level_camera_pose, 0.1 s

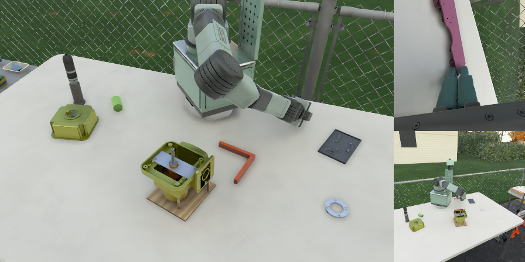R 406 792 1035, 53 57 62, 37 -82 44, 6. Camera 810, 0 65 76, 100 0 0
R601698509553557562537418544006

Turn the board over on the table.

R602699509553557562537418544004
